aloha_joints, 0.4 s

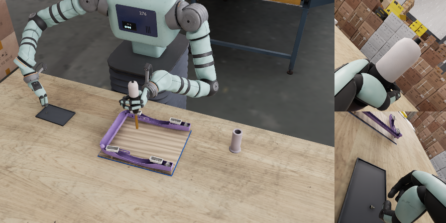R joints 21 66 -26 103 102 -62 -18, 447 -302 53, 0 0 -100, 56 83 0, 2, tips 15 29 90, 15 50 92, 5 36 63. L joints 16 23 -15 126 7 -49 134, 531 140 262, 65 -76 -1, -76 -65 6, 0, tips 13 -31 102, 17 -37 103, 4 -35 101. Torso joints 240. Base. Camera 1477 688 1132, -71 -28 -64, -37 93 1
[0.276, 0.406, -0.268, 2.199, 0.122, -0.854, 2.339, 0.00, 0.013, -0.031, 0.102, 0.017, -0.037, 0.103, 0.004, -0.035, 0.101, 0.368, 1.148, -0.447, 1.802, 1.772, -1.078, -0.322, 0.03, 0.015, 0.029, 0.090, 0.015, 0.050, 0.092, 0.005, 0.036, 0.063, 0.240, 0.000, 0.000, 0.000]

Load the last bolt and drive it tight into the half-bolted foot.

[0.278, 0.408, -0.269, 2.201, 0.129, -0.864, 2.339, 0.00, 0.018, -0.049, 0.095, 0.014, -0.016, 0.089, 0.004, -0.035, 0.101, 0.285, 1.158, -0.440, 1.922, 1.420, -0.957, 0.119, 0.03, 0.015, 0.029, 0.089, 0.015, 0.050, 0.092, 0.005, 0.036, 0.063, 0.240, 0.000, 0.000, 0.000]
